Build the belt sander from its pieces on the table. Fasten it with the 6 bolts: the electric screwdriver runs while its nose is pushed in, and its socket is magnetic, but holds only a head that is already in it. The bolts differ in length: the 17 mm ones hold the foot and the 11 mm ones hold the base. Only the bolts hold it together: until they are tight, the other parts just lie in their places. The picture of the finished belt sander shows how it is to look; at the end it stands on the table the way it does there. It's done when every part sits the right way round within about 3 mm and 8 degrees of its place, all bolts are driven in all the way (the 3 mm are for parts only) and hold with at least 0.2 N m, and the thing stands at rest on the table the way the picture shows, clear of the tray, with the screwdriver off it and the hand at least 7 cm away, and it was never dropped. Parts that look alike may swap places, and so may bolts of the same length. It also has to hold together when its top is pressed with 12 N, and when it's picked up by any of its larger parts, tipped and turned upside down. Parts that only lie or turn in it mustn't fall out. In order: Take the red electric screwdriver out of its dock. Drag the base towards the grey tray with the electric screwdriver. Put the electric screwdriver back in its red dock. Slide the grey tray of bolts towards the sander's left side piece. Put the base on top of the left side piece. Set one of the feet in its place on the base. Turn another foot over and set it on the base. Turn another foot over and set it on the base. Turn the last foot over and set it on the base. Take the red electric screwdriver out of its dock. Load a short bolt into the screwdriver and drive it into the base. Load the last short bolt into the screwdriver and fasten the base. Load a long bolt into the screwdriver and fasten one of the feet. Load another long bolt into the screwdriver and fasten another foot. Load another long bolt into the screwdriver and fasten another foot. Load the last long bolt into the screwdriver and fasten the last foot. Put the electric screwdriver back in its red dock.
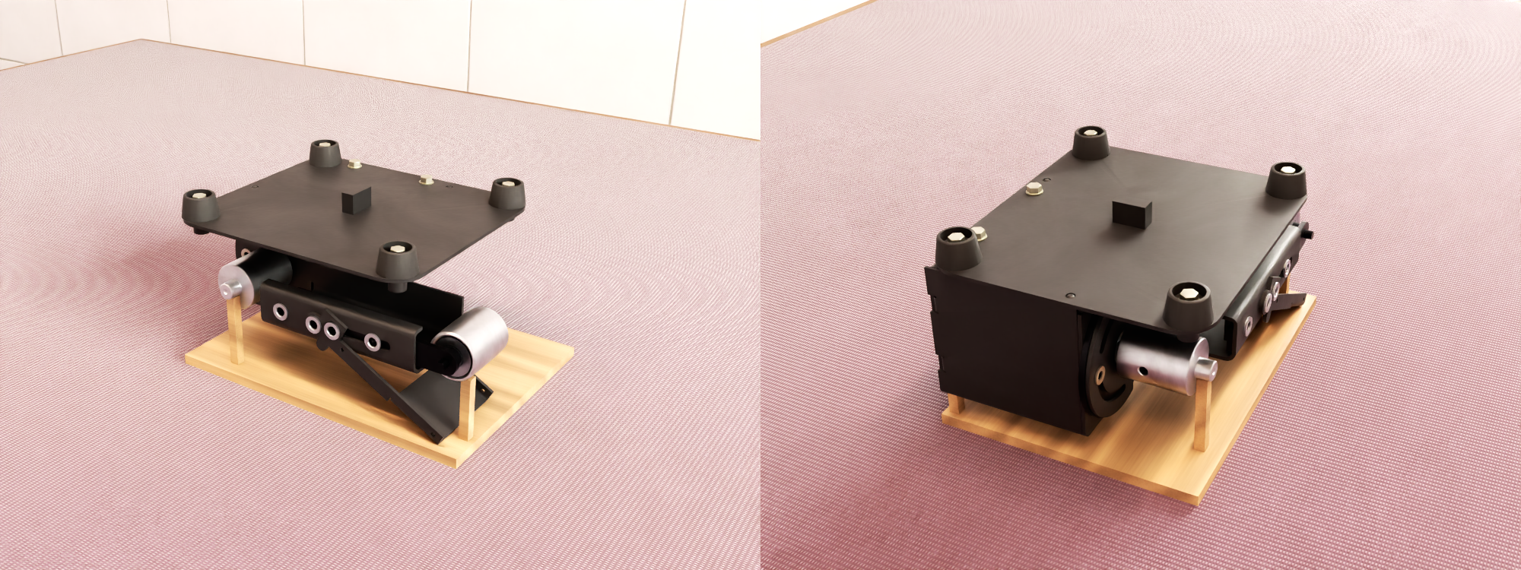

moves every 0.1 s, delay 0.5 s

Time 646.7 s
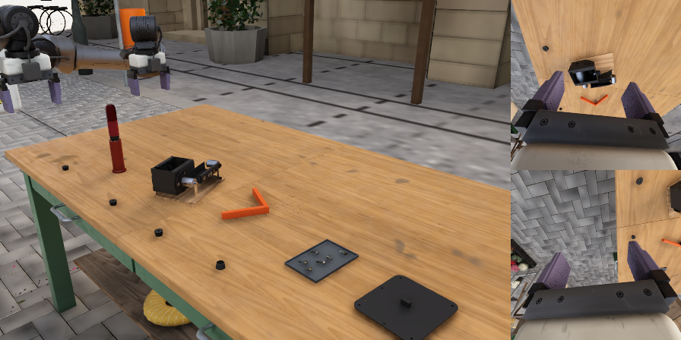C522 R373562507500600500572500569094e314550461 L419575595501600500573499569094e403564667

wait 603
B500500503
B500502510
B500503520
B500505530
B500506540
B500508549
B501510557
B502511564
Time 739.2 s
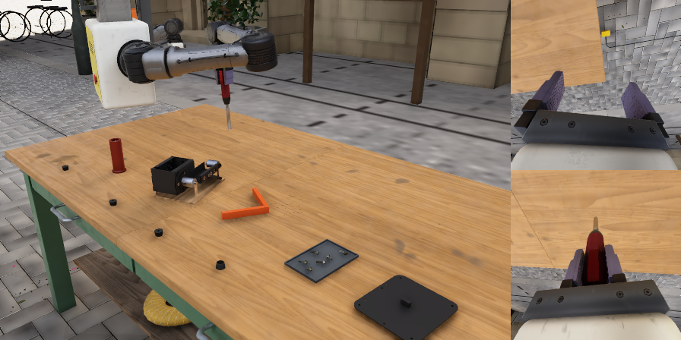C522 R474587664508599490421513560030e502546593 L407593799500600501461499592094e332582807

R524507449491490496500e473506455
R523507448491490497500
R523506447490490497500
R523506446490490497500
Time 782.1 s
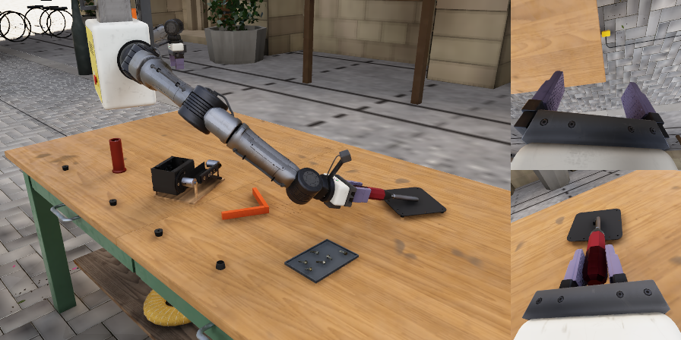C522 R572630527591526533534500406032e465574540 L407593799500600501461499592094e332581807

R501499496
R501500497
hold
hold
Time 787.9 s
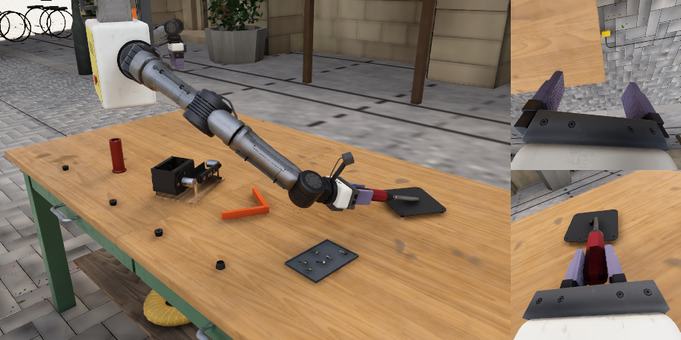C522 R573630524590526534535500406030e468577543 L407593799500600501461499592094e332581807

R499473499
R499475500
R500481500
R501489500
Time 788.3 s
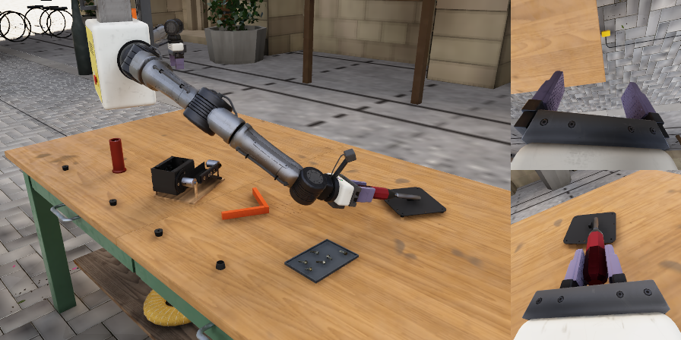C522 R573625523590526534535500406030e467574541 L407593800500600501461499592094e332581807

R501495500
hold
hold
hold
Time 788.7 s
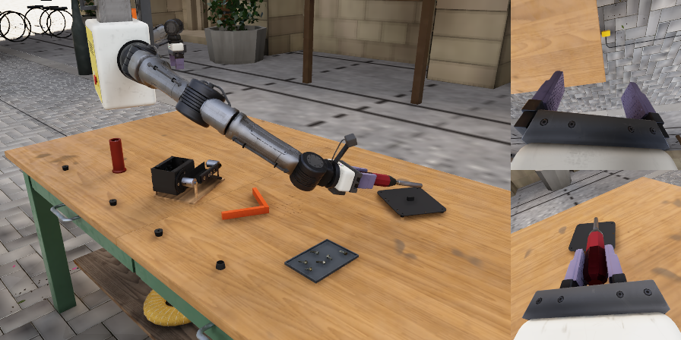C522 R573615522590526534535500406030e463568537 L406593799500600501461499592094e332581807

hold
B496498499
B489495497
R499499498500500499500 B479492495
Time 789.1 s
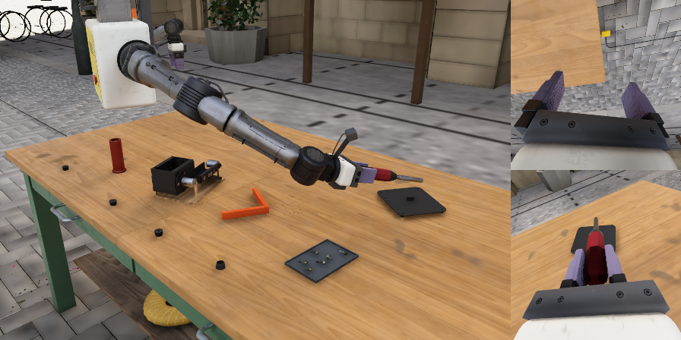C522 R573614523590526534535500406030e463567537 L406593799500600501461499592094e332581807

B469489493
B461486491
B453482489
B447479488
B442476487
B438475485
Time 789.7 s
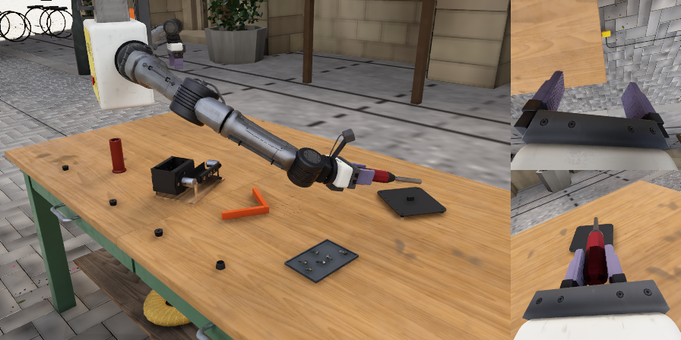C522 R568614517591526533534500406030e455567530 L404593795500600501461499592094e328581802

B435473484
B434471484
B434470485
B435470485
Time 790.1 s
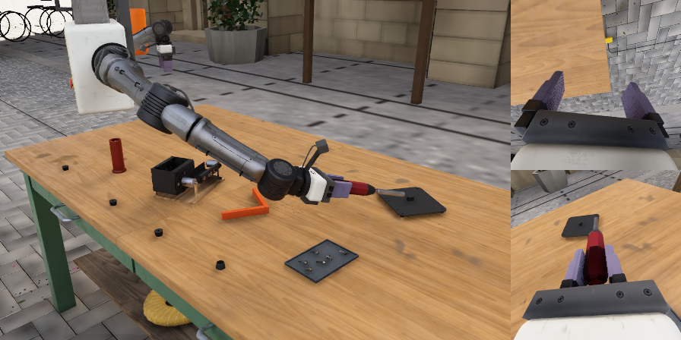C522 R547614496592526530531500405030e434567512 L393593780500600501464499593094e317581788

B437470485
B441471485
B446473487
B452475488
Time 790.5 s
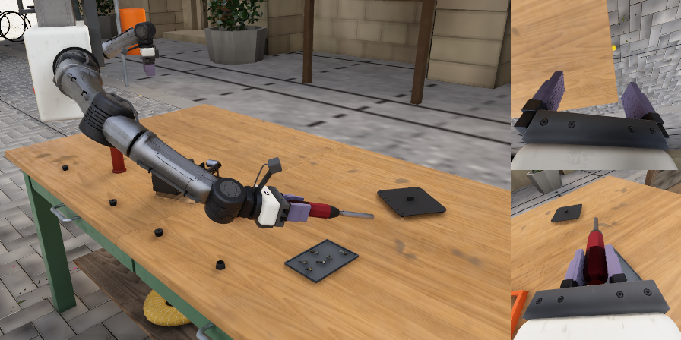C522 R519614468593526526527500404030e407567488 L377593758500600501469499595094e302581769

B459478490
B467482492
B475487494
B483491496
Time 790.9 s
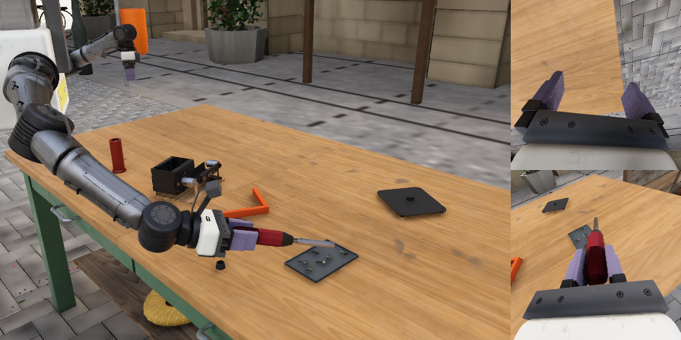C522 R491614441594526522523500403030e381567467 L362593737500600501473499596094e288581752

hold
hold
hold
hold
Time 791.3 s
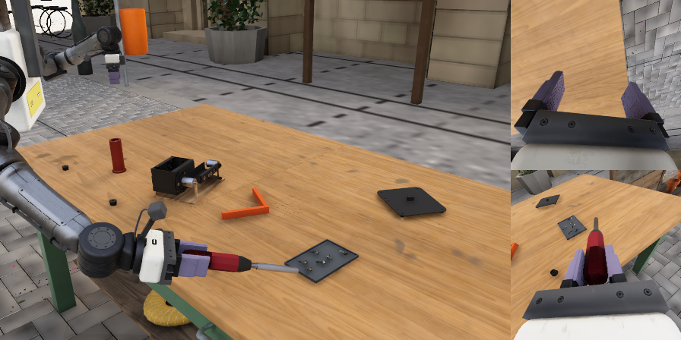C522 R473614423595526520520500402030e366567454 L352593723500600501475499597094e279581741

hold
hold
hold
hold
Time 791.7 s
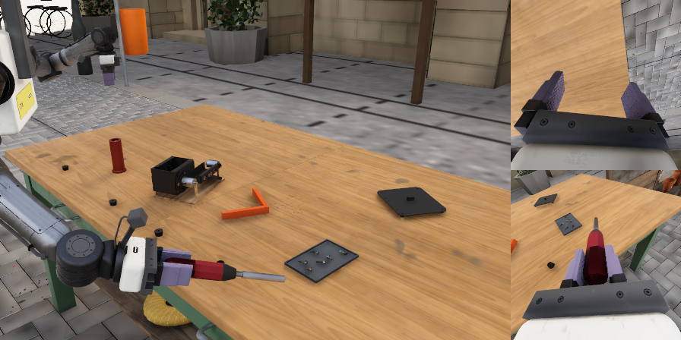C522 R471614420595526519520500402030e364567452 L351593720500600501476499597094e278581740

hold
hold
hold
hold
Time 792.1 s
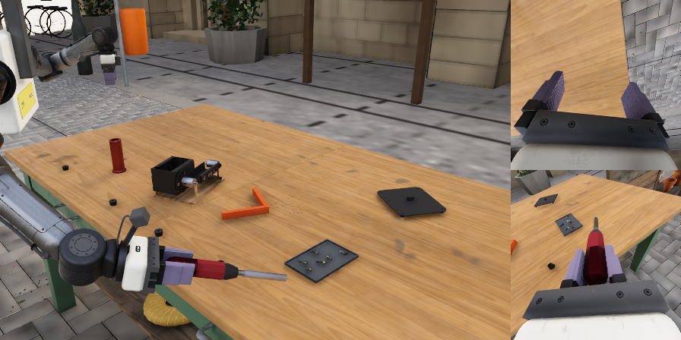C522 R470614421595526519520500402030e364567452 L350593721500600501476499597094e278581740

hold
hold
hold
hold
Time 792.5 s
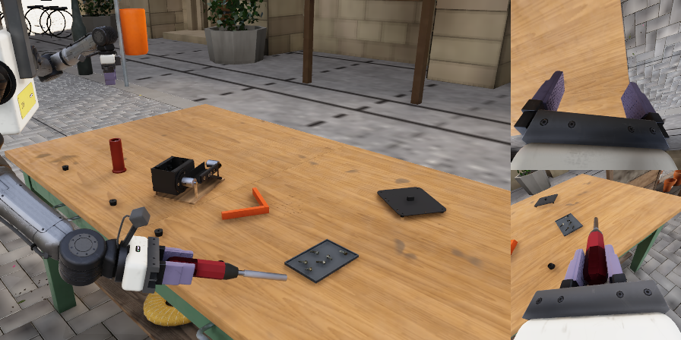C522 R470614421595526519520500402030e364567452 L350593721500600501476499597094e278581740

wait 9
R501498503
R502496511
R504493523
R506490537
R507488548
R508487553
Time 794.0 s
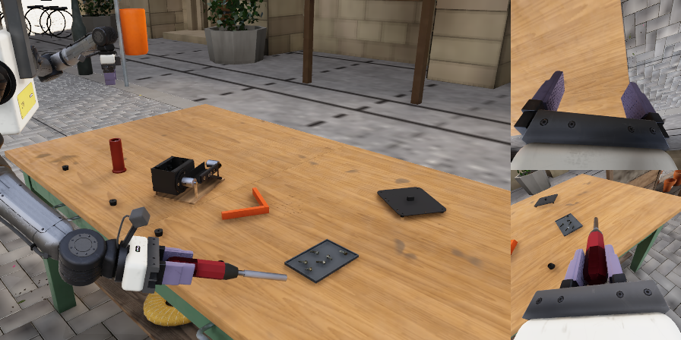C522 R471614421595526519520500402030e364567452 L351593721500600501476499597094e278581740

R508486553
R507486550
R505488545
R503491535
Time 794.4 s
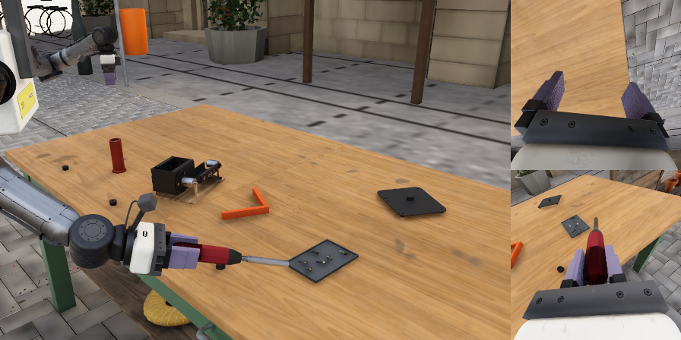C522 R473610435595526519519500402030e358563449 L351593721500600501476499597094e278581740

R502492528
R501493523
R501494520
R500495518
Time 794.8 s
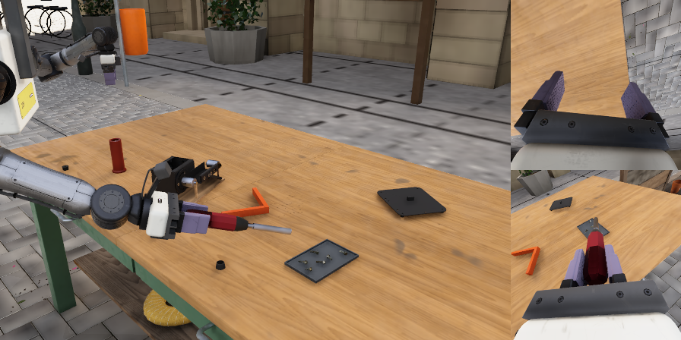C522 R475606455595526519520500402030e356561448 L351593721500600501476499597094e278581740

R501494518
R501494521
R501493525
R500491533
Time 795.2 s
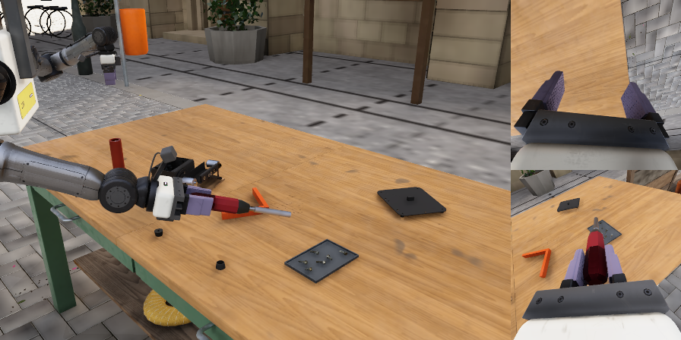C522 R475603465595526519520500402030e356561448 L351593721500600501476499597094e278581740

R498489541
R496485548
R494483552
R492482554
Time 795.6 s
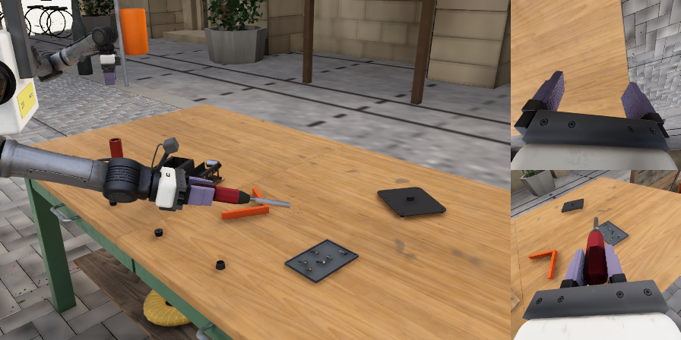C522 R476601474595526519520500402030e357561449 L351593721500600501476499597094e278581740

R491483553501499500500
R489484553504501503500
R488485554508502506500
R486486554512504510500e524498511
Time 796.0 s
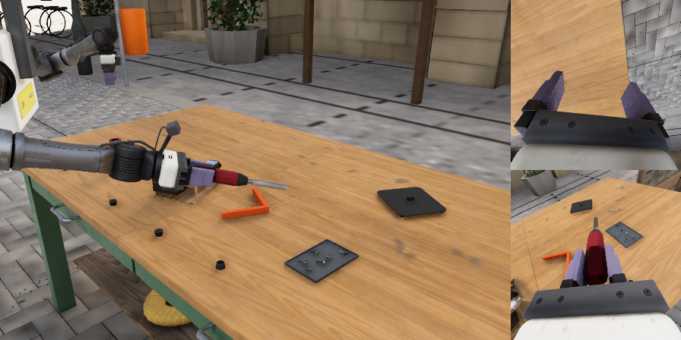C522 R474596493595526519519500402030e359561450 L351593721500600501476499597094e278581740

R486486551516506512500
R483485549518509515500
R480488549520510517500
R478488549521512518500
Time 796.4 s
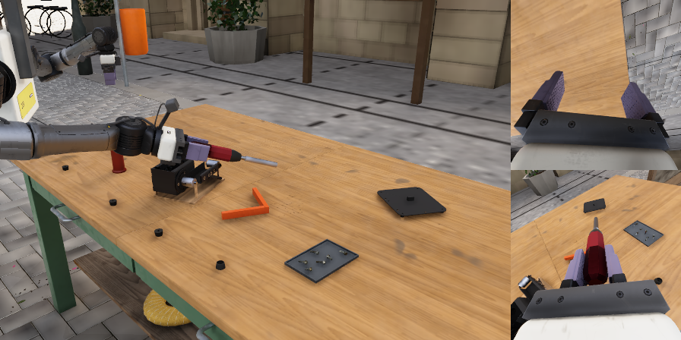C522 R469590515594530519518506402030e366562452 L351593721500600501476499597094e278581740

R477489548521515519500e536493526
R474488548521518520500
R470487549522520521500
R468489548521522522500
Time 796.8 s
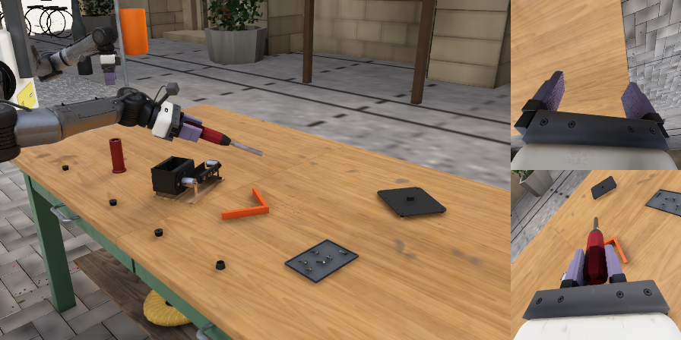C522 R461585535587546517502532405030e377561459 L351593721500600501476499597094e278581740

R467489546520524522500
R466488543519526521500e533490543
R464487542518527521500
R463487540515529521500e527488547
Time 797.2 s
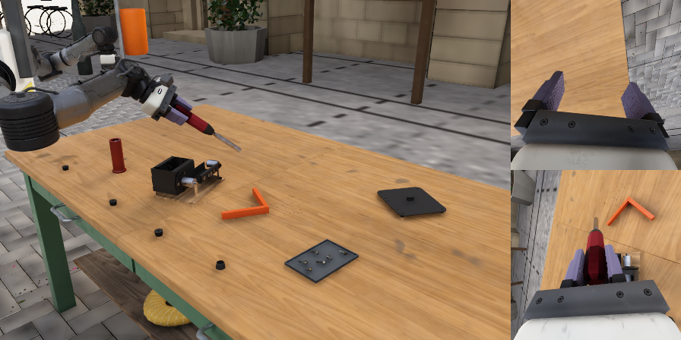C522 R450581555574565514468553422030e392558471 L351593721500600501476499597094e278581740

R461489539513530521500e523480546
R459488538511531520500e516466543
R457486538509530519500e512464542
R456490536507530518500e509467541
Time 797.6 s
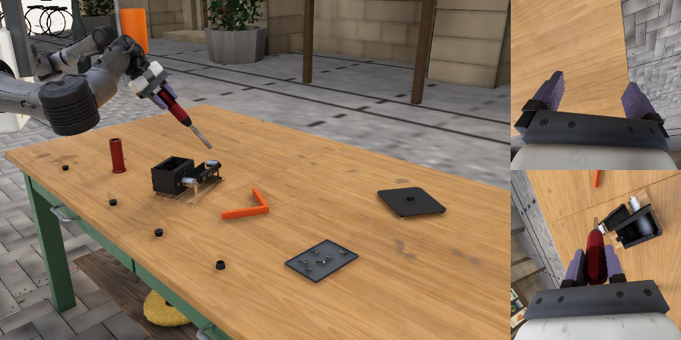C522 R435576572555583510428553455030e406554488 L351593721500600501476499597094e278580739

R456488536505529516500e507470541
R456490535504527515500
R454493533502525514500
R453493531501523513500
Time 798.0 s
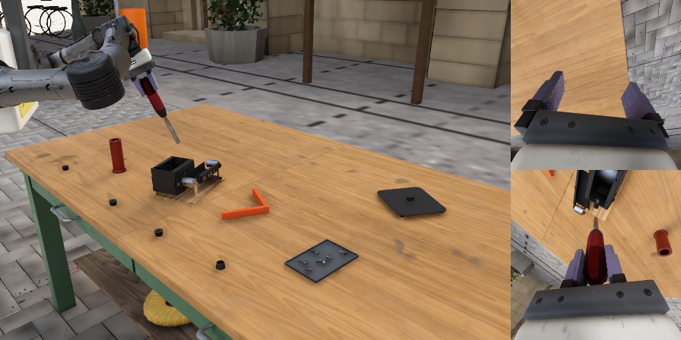C522 R417572588531595504405531497030e413544507 L351593721500600501476499597094e278581740

R453496529500521511500
R463500522500515508500
R477504514501510505500
R490505507
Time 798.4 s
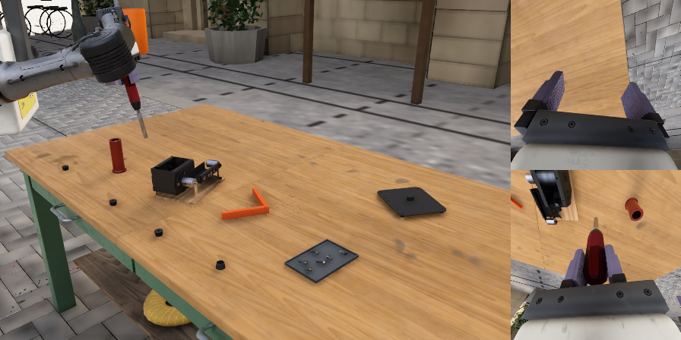C522 R398568601511599500407511534030e415535524 L351593721500600501476499597094e278581740

R497504503
hold
R500501501
hold
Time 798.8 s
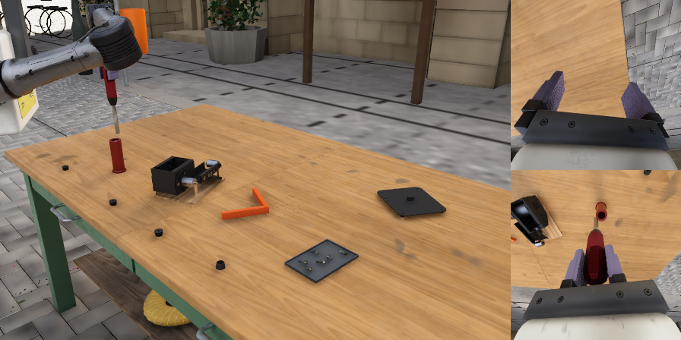C522 R383568610499600498416501554030e416532537 L351593721500600501476499597094e278581740

hold
hold
hold
hold
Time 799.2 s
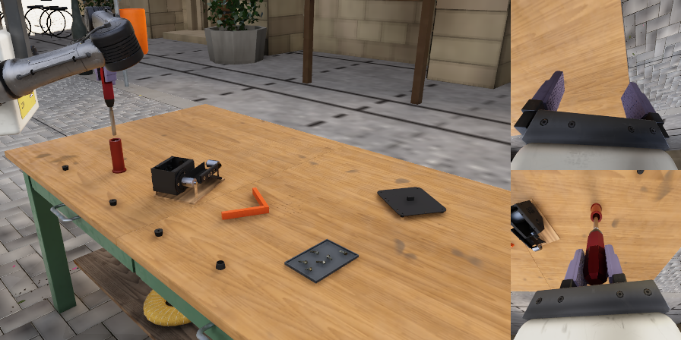C522 R382569611499600498416500555030e416533537 L351593721500600501476499597094e278581740

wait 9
R500500500
R500502500
R500505500
R500508500e500502500
R500511500
R500512499
R500515499
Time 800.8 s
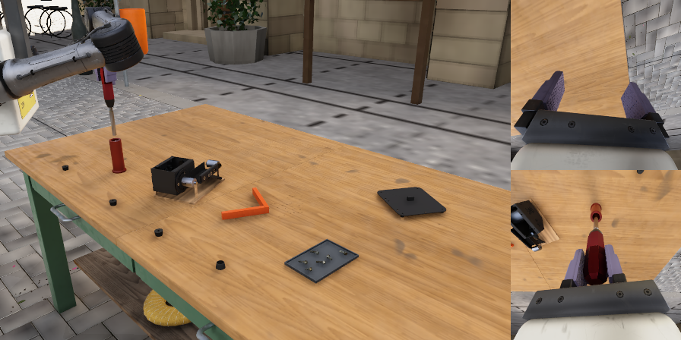C522 R382569611499600499416500555030e416533537 L351593721500600501476499597094e278581740

R500519500
R500523500
R501527500
R502530499
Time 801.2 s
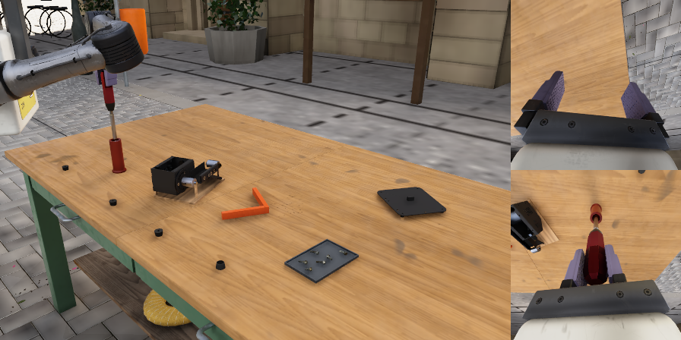C522 R382574611499600499416500555030e416535537 L351593721500600501476499597094e278581740

R501532499
R500529499
R500524500
R500517500
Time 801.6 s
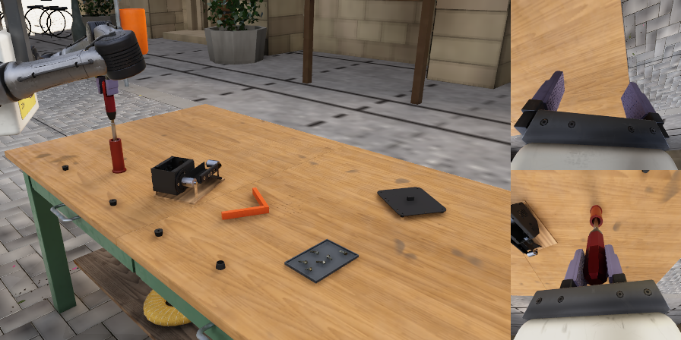C522 R382582611499600499416500555030e418541537 L351593721500600501476499597094e278581740

R500510500
R500505500
R500503500499500500500
hold
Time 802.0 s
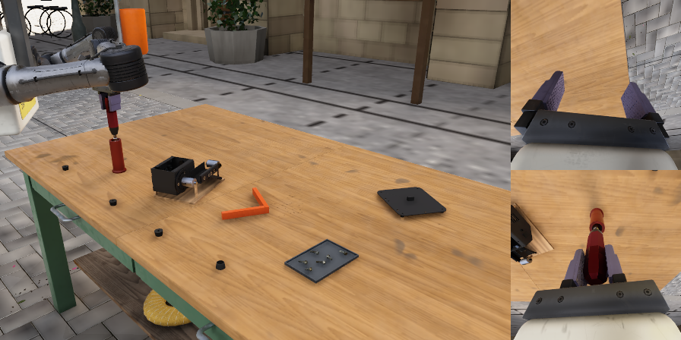C522 R382595611499600499417500555030e419549537 L351593721500600501476499597094e278581740

R501501499
R501501499
hold
hold
